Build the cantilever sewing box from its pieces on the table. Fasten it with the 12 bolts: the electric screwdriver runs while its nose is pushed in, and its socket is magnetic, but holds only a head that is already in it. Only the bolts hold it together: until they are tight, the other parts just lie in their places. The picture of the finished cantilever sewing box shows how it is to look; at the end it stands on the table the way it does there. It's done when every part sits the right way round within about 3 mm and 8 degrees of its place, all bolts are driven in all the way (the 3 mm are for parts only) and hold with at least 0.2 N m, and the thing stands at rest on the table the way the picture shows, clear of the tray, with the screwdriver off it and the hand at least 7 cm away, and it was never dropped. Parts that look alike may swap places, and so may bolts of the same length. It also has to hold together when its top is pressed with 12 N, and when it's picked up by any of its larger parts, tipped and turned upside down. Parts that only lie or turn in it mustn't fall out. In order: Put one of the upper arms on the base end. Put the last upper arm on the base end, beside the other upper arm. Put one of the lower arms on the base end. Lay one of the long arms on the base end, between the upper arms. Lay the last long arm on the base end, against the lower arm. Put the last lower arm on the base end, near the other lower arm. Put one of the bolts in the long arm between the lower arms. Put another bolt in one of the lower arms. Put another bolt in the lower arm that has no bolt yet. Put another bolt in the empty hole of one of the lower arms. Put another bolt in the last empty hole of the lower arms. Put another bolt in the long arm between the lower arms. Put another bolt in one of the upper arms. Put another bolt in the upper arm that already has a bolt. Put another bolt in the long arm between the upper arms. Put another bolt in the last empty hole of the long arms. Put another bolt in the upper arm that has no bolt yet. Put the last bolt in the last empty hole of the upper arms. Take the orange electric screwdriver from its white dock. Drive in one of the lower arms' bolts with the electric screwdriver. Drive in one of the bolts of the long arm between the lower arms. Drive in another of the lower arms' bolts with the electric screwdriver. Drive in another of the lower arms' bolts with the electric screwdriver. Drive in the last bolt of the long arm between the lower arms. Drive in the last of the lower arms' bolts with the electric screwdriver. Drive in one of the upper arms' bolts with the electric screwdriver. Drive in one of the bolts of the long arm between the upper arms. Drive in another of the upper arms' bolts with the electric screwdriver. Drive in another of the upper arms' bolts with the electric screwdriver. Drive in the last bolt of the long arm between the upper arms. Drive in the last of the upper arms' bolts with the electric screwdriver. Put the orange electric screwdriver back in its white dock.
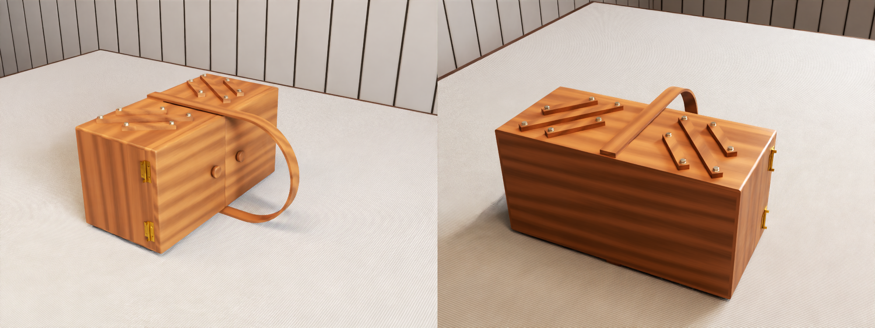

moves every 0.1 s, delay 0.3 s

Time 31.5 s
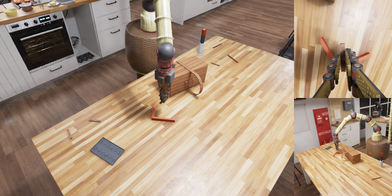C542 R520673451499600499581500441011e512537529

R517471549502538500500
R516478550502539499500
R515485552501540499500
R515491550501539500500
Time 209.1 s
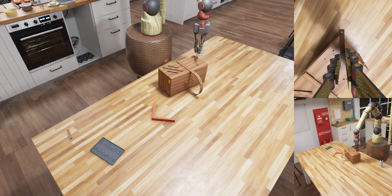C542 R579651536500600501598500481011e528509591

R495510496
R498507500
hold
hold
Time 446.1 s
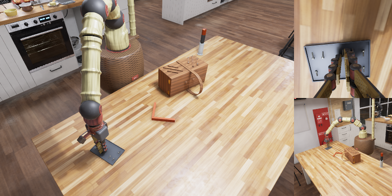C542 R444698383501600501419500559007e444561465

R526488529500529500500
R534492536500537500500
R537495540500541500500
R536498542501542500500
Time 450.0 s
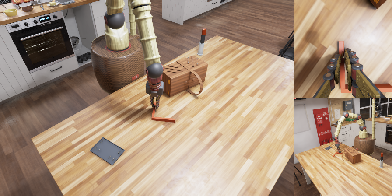C542 R508694456502598519599501485011e481538494

R499498501520500497500
R499499500519500497500
R499501499519500497500
R499501498519500497500
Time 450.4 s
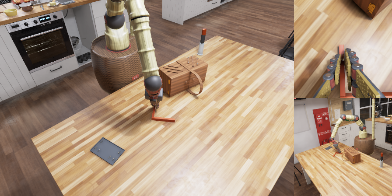C542 R508694455505589545599501486011e480547484

R499501498520501497500
R499501499520501497500
R499501499520500497500
R500500500519500497500
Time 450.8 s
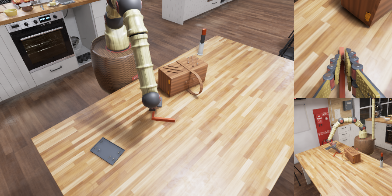C542 R508694454508574567599501486011e479561473

R500501500519500497500
R500501500519500497500
R500501500518500497500
R500501501515500498500
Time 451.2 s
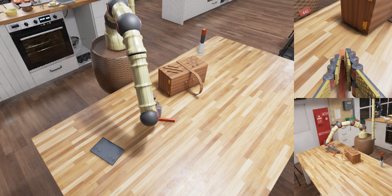C542 R507695453511553584599501486011e478579464

R500500502511500499500
R499500502507500499500
hold
R500499501
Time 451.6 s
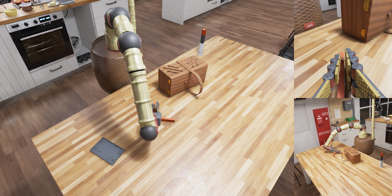C542 R508696452512532594599500487011e477598459

hold
hold
hold
hold
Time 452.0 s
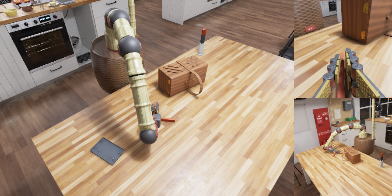C542 R507696452513528595599500487011e477603458

hold
R500498503
hold
R500499504
R500501503
R500501503
hold
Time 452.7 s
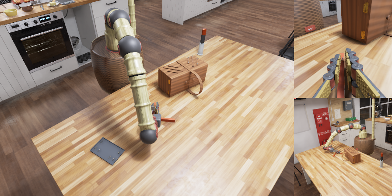C542 R508696453513528595599500487011e477603458

R500498502
hold
hold
hold
hold
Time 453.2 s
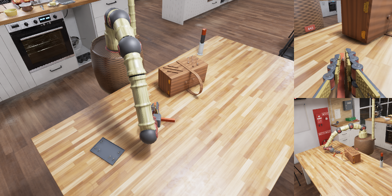C542 R507697453513527595599500487011e477603458

hold
R500498501500501500490
hold
hold
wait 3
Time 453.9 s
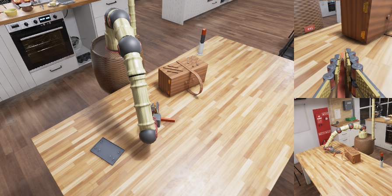C542 R508696453514527595599500486011e477603458

hold
hold
hold
hold
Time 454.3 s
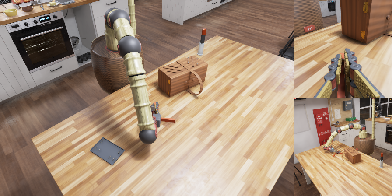C542 R508696453514527595599500486006e477603458

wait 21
R500497501
R500494502
R500489502
R500484502499500500500
R502478504497499500500
R505474507495499500500
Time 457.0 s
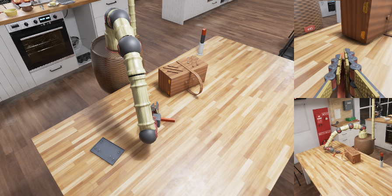C542 R508696453514527595599500486006e477602458

R508472510491499499500
R510473511489499498500
R513473514486498498500
R515473517485498498500
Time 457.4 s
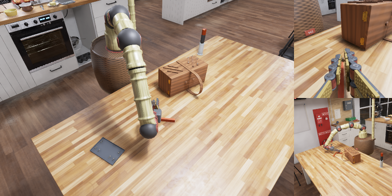C542 R508688454513531594599500486006e478592460

R516472518484498498500
R517471518485498498500
R517470518485498498500
R518470518484497498500
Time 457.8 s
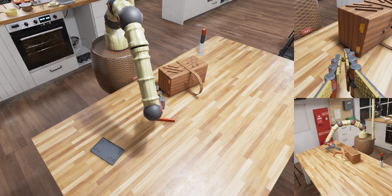C542 R513678460513547587599495489006e480570468

R518470518484497498500
R519469519484496498500
R520470521483496498500
R523471522482495498500
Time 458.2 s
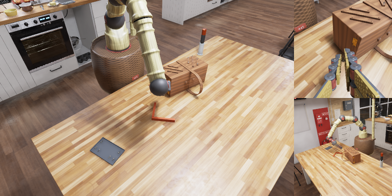C542 R520667467512564576599490493006e482547482

R527476525480494498500
R532482528477493498500
R536489533475492498500
R540493537475491498500
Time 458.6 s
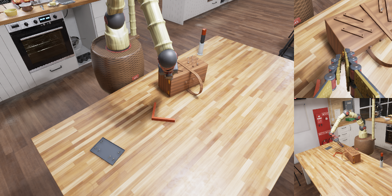C542 R528656475510580559599486502006e483528500

R541495538476490499500
R540494536477489499500
R540494535480489500500
R540495536483489500500
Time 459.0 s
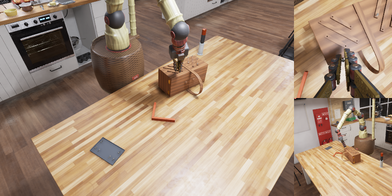C542 R545651490506596526597488520006e485514529

R536500534487491500500
R529504530490492500500
R519508522494494500500
R511510514497496500500
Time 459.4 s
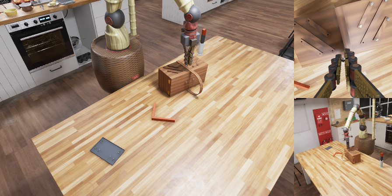C542 R560650502504600501594496535006e488512540

R505509506
R501507502
R499503500
hold
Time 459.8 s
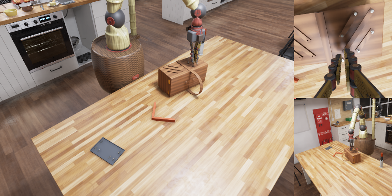C542 R569653512503599491590501543006e494514545

R498498500
hold
hold
hold
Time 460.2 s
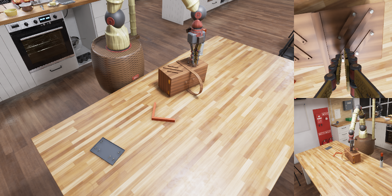C542 R570656513504600491590501544006e495515545

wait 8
R498499501
hold
R497500502
R497501502
R497501502
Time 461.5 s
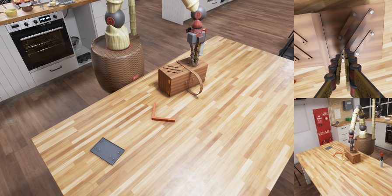C542 R570656513504600491590501544006e495515545

R498501501
R498501500
R498501500
R499501500
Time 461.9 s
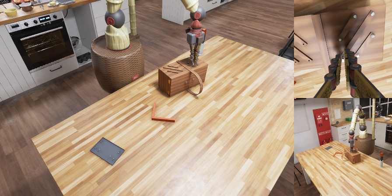C542 R569657513504600491590501544006e495515545

hold
R499500500
R498500500
R498501500
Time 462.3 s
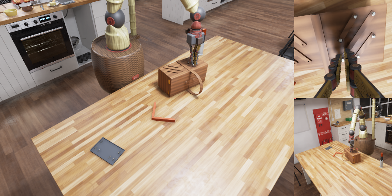C542 R569658513504600491590501544006e496516545

R498501500
R499500500
R499500500
hold
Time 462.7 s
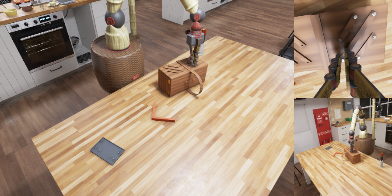C542 R569659513504600491590501544006e496516545

R498500501
R498500501
R499500500
R499500500
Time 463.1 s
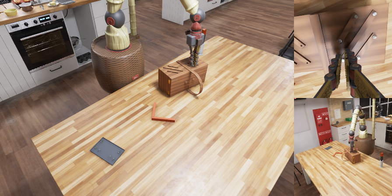C542 R569659513504600491590501544006e497516545

hold
hold
hold
hold
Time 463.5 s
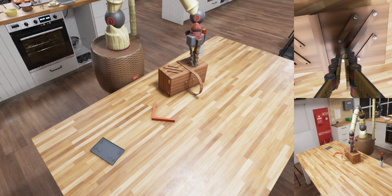C542 R569660514504599491590501544006e497517545

hold
R499499500500499500514
R499499500500499500506
R499499500500500500500
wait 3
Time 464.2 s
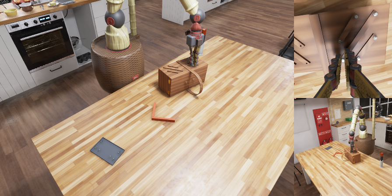C542 R569660514504599491590501545007e497517545

hold
hold
hold
hold
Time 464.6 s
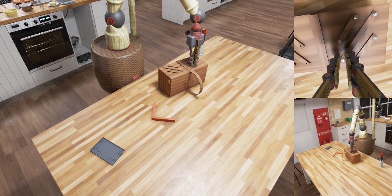C542 R569660514504600491590501544012e497517545

hold
hold
hold
hold
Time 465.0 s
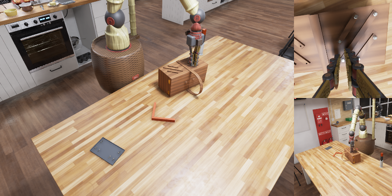C542 R569660514504600491590501544012e497517545

hold
hold
hold
hold
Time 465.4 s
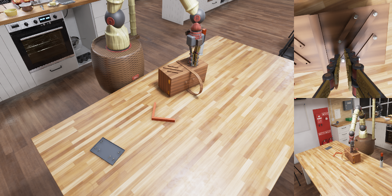C542 R569660514504600491590501544012e497517545

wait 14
R498498500
R498495500
R497492500
R495487497500498500500
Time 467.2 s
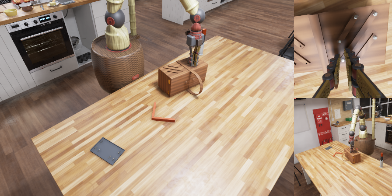C542 R569660514504600491590501544012e497517545

R490484493500496500500
R481485485500492501500
R471489476500488501505
R464493466501484502500
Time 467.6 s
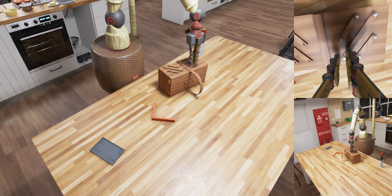C542 R568657513504599491589501546012e495516545

R460496461501481502500
R461498460500480502500
R460499461499480502505
R456500461499480503500
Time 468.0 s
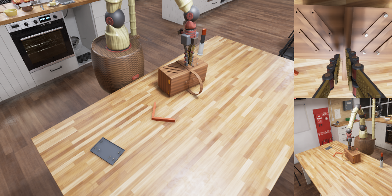C542 R555653500504600493577501564012e486512541

R453501460500480503497
R452504460500480503500
R455507460500480502500
R457510460499480502500
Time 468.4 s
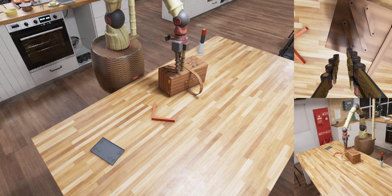C542 R538654484504600495556503583017e479511535

R458512459499480502500
R458513460499480502500
R458515461500481502500
R457516463500481502500
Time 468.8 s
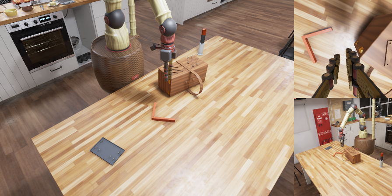C542 R523657469503600496534503594014e476512529

R457516463499480502500
R456515463499480502500
R456514461499480502500
R457514460499480501500
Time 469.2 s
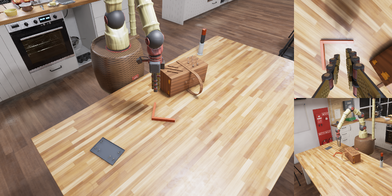C542 R507663454503600498507502600014e472516518

R458515459499480501500
R459514458499481502500
R459513458500481502500
R458512459499480501500
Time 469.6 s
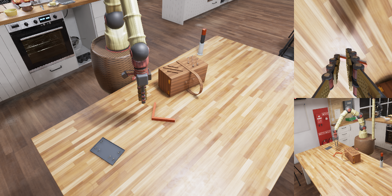C542 R490670438503600499479502598014e466521506

R457513461499480501500
R458513462499480501500
R460513462499480501500
R460512463499480501500
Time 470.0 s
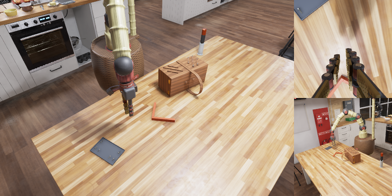C542 R471676419502600500450501587014e457531490

R460511463499481501500
R460511461499481501500
R462513461499481501500
R466516467499483501500
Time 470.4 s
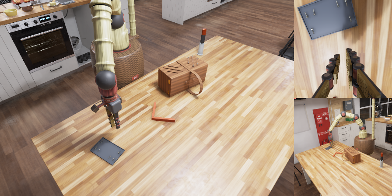C542 R457681405502600501430501572014e452538482

R473518474499486501500
R482518484499490501500
R490517491499494501500
R496513497
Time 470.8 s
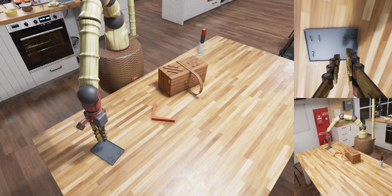C542 R441689389502600502414500551014e442552470

R499507500
R501502502
hold
hold
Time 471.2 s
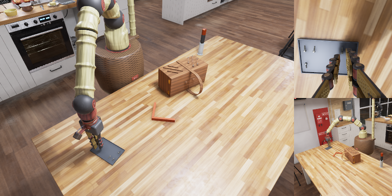C542 R438694387501600502411500546014e441558467

hold
R500498501
hold
hold
R500498501
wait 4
R500498501500500500497
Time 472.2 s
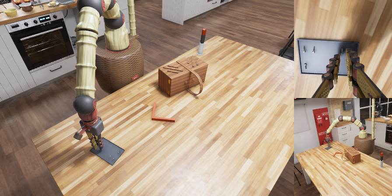C542 R438695387501600501411500546014e441558467

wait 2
R501500502500503500500
R502502502500505500500
R502504501500504500500
R501504500
R500503501
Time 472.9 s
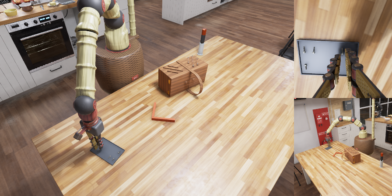C542 R438695387501600501412500548011e441558467

R499502501
R499502501
R500502501
R501501501
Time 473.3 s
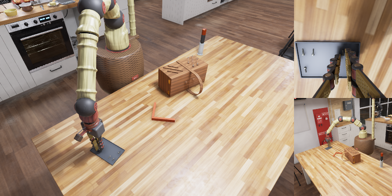C542 R438698386501600502414500550011e441560466

R501500501
R500500501
R500501501500500500495
R500498501500500500495
R500498501500500500495
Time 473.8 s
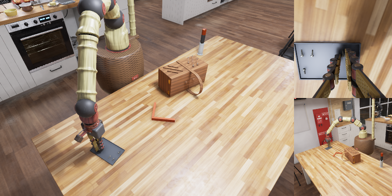C542 R438699386501600501414500550011e441561466

hold
hold
hold
hold
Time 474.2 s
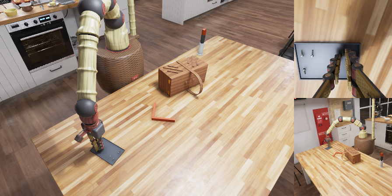C542 R438699386501600502414500550009e441561466

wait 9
R500497501
R500494501
R501490502500501500500
R504486505500504500500
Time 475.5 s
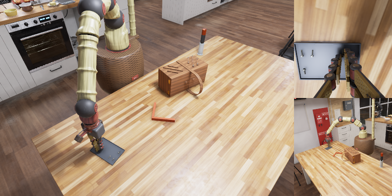C542 R438699386501600502414500550007e441561466

R510484510500510500500
R517484517500518500500
R524488524500526500500
R530493530500534500500
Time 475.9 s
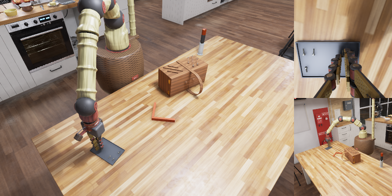C542 R439695387501600501416500553007e442557468

R534497534500539500500
R535497536500540500500
R535496537501541500500
R535495537501541500500
